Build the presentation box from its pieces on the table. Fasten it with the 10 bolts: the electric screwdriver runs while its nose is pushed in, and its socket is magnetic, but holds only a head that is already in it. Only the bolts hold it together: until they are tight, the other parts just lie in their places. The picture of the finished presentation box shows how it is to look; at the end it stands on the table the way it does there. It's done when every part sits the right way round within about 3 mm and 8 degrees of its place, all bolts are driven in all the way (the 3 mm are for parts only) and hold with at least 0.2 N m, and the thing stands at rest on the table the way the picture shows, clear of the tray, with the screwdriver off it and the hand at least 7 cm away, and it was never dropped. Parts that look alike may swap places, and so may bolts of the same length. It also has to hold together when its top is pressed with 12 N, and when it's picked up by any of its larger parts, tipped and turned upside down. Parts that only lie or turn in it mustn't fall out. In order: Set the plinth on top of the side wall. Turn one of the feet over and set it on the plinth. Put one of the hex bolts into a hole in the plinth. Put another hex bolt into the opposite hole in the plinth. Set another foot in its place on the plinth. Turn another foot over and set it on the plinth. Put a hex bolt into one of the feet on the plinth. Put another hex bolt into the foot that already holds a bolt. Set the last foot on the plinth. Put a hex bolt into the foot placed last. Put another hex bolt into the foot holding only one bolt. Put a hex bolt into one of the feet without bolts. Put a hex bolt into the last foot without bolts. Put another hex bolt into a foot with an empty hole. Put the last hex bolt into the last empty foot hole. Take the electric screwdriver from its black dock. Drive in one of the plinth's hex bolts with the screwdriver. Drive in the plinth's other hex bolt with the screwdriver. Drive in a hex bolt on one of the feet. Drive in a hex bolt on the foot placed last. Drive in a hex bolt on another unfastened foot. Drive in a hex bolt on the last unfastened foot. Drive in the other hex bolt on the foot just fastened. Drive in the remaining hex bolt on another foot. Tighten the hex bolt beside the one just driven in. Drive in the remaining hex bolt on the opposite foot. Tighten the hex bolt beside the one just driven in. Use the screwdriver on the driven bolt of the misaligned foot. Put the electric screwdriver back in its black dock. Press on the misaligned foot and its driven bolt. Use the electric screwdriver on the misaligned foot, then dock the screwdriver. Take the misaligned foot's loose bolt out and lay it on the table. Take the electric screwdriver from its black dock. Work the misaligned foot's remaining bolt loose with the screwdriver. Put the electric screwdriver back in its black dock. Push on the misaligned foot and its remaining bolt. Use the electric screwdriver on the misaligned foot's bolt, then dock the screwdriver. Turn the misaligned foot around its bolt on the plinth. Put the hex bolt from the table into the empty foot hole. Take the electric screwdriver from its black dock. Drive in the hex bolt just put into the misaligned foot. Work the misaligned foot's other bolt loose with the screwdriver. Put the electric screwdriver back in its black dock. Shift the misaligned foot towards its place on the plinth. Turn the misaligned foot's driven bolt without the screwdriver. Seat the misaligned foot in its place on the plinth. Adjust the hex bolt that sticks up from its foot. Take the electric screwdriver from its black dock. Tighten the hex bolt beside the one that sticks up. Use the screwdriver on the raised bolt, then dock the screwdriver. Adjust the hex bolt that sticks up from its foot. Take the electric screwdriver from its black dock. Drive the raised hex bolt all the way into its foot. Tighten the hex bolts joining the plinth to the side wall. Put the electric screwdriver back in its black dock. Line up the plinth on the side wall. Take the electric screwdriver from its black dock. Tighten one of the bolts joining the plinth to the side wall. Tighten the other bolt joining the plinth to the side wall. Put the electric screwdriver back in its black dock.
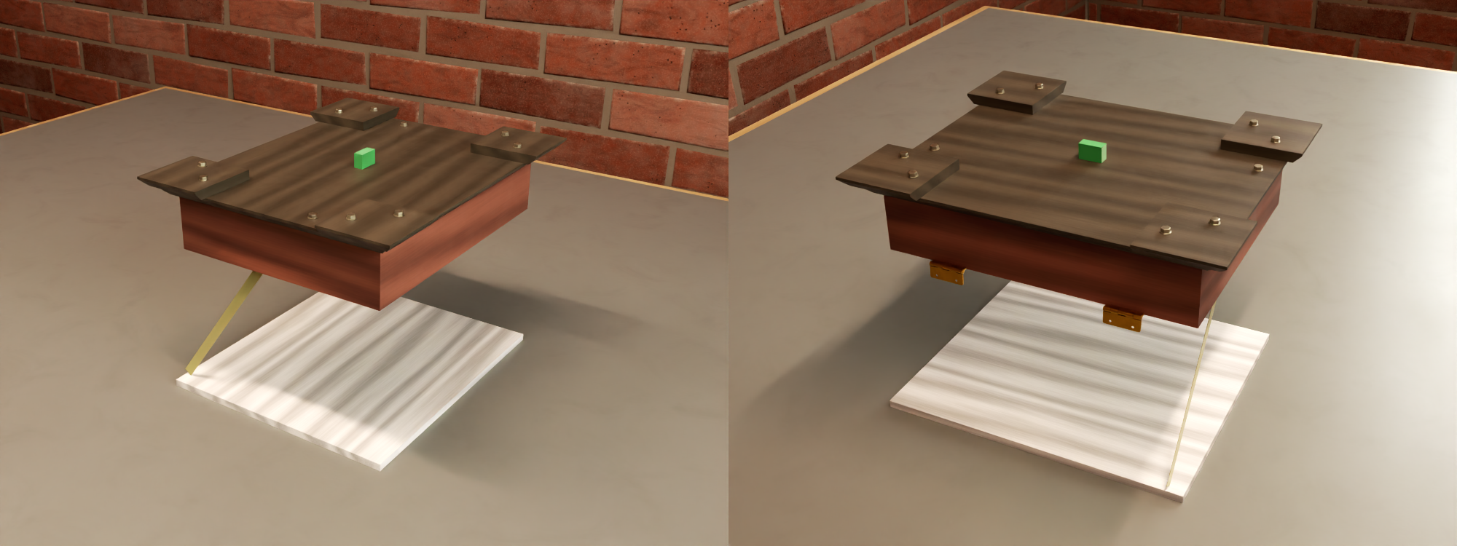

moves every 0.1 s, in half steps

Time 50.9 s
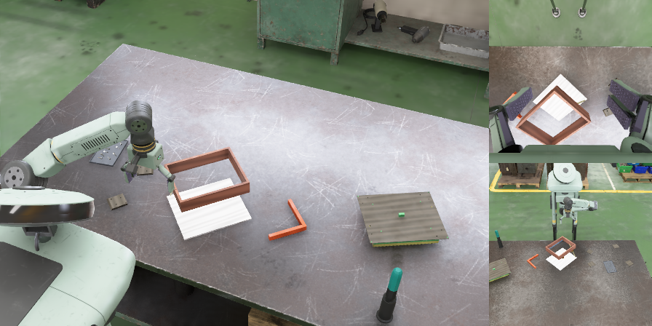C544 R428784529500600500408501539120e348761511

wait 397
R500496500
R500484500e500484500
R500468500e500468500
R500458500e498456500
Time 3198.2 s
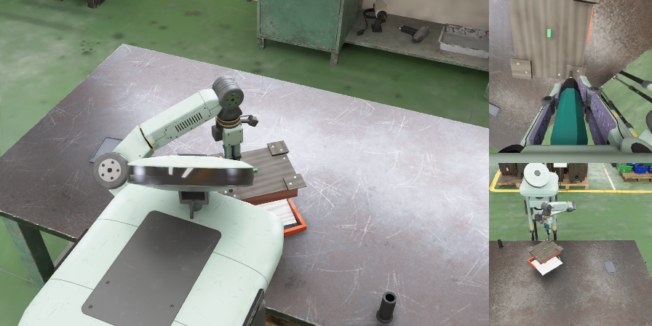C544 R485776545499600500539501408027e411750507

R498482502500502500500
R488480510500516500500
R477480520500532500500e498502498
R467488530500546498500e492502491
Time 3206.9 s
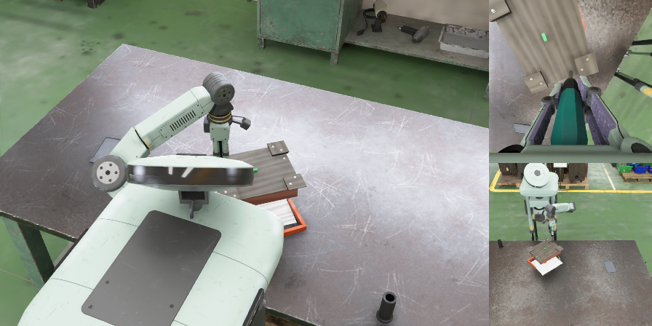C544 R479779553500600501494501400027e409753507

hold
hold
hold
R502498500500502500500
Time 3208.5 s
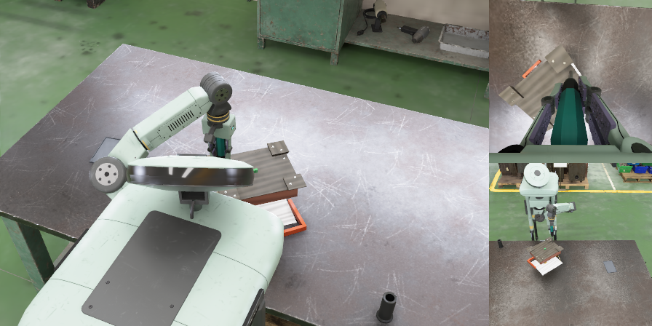C544 R478778552502600500410502543027e408755507

R500498500500574500500e501504504
R500498500500530500500
hold
hold
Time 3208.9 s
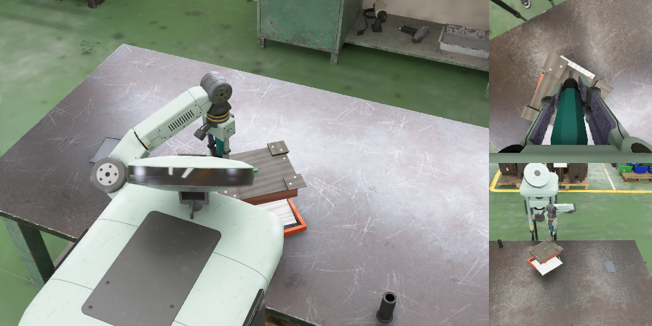C544 R478779553502600499428502570027e409755508

hold
hold
hold
hold
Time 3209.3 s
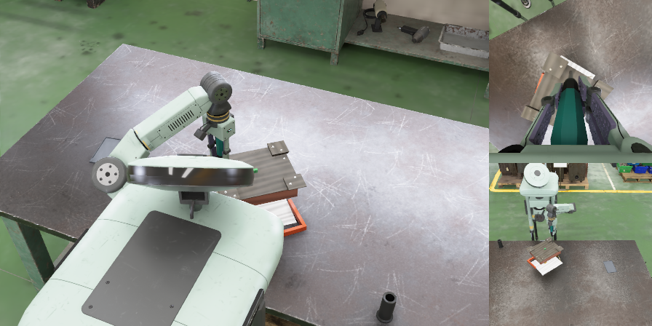C544 R478779553502600499428502570027e409755508

hold
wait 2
R500496498
R500492498
R500490500
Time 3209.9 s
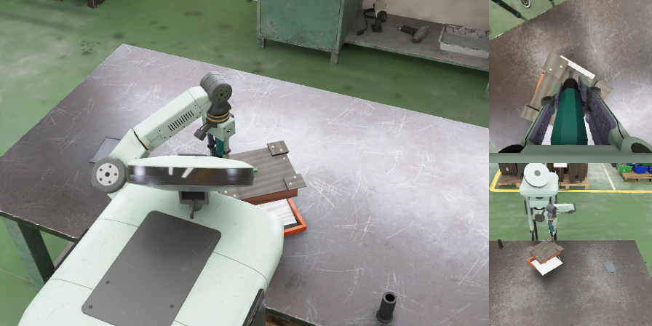C544 R478778553502600499428502570027e409755508

R500488500
hold
R500496500
hold
hold
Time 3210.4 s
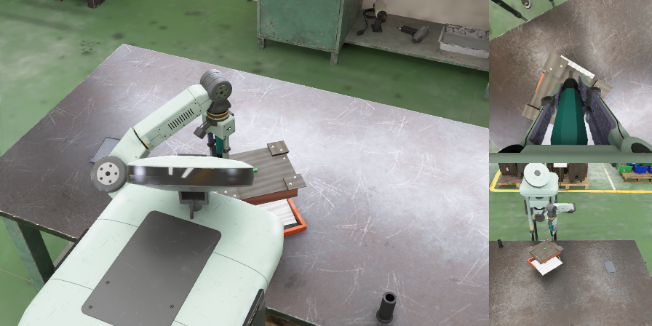C544 R478777553502600499428502570027e409755508

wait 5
R500494500
R500488500
R500480500500488500500
R502474498500470500500
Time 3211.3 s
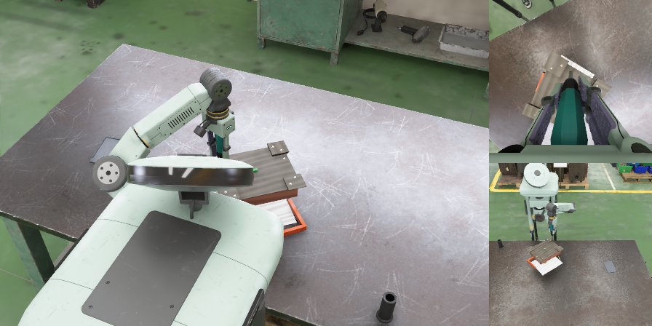C544 R478775553502600499426502568027e410753508

R502476498500442500500e504474487
R500486500500414500500e503486493
R500494502500396500500e502496498
R500498500500388500500e502498498
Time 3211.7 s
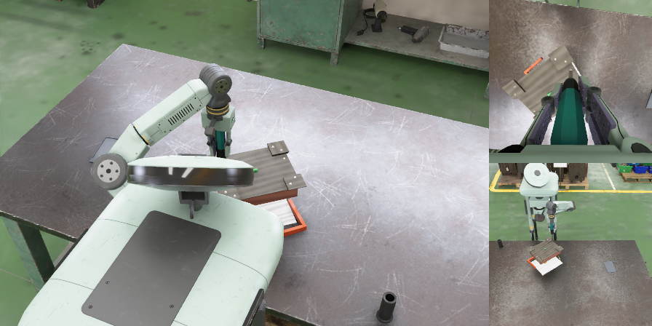C544 R478772553502600500402502519027e410750506

R502496500500384500500e501502504
R502498500500382500500e501502506
R502498500500382500500e503500504
R502500500500384502500e502496500
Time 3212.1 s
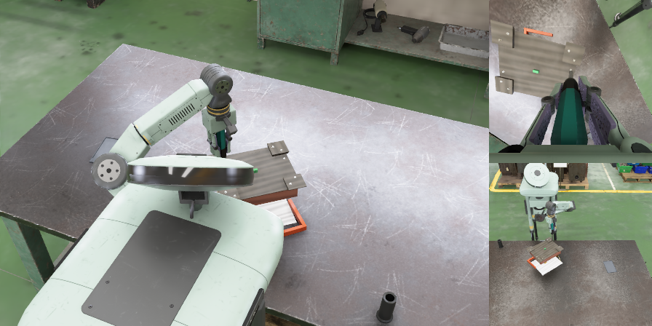C544 R478772552501600501420501441027e410750506

R502498500500382502500e502494500
R502498500502384500500e503500506
R502498500502384500500e501504506
R502498500500382500500e503500504
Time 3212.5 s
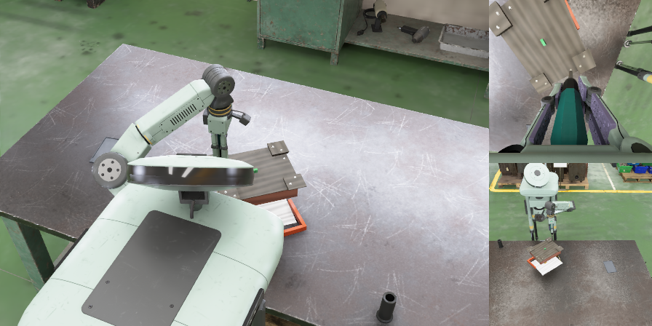C544 R479772552500600501490501400027e411750507

R502498500500384500500e504496501
R502498500500384500500e504496499
R502498500502382500500e503502506
R502498500502380500500e503504508
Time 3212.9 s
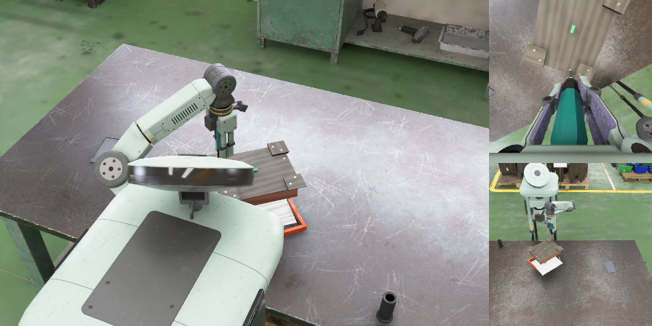C544 R479772553499600500567501426027e412750507

R502498498500382500500e503500504
R502498498500382500500e502496502
R502498500500380500500e502494500
R502500500502380500500e502498500
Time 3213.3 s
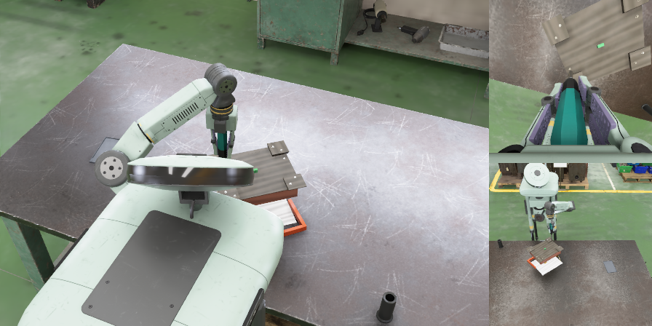C544 R479772552499600499599501490027e412749508

R502500500502384500500e500498498
R502500500502384500500e500500498
R500502500500388500500e498502498
R500506500500390498500e495502495
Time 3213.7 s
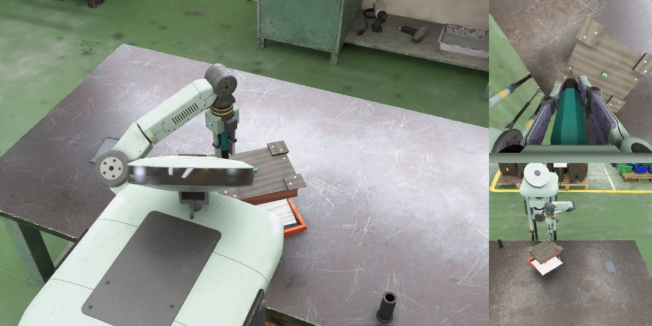C544 R480772552499600499568501574027e412749508

R500506500502412498500e493502497
R500506498502438500500
R500502500500466500500
Re501498496
